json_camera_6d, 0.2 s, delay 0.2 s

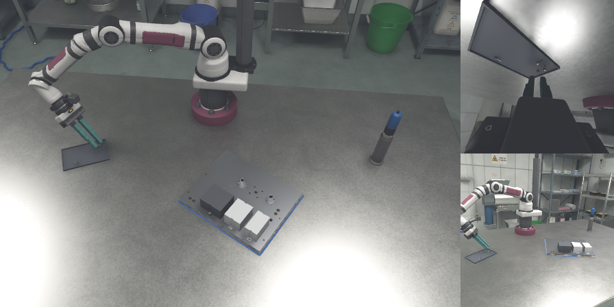R -443 -37 1258, 56 73 38, 47 -66 58, 11. Camera 965, 0 -65 -76
{"arm": {"position": [-0.443, -0.037, 1.258], "rotation": [-0.681, 0.145, 0.718, 0.471, -0.663, 0.581], "gripper": 0.011}}

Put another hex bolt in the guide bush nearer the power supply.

{"arm": {"position": [-0.441, -0.030, 1.264], "rotation": [-0.681, 0.141, 0.718, 0.476, -0.660, 0.581], "gripper": 0.011}}
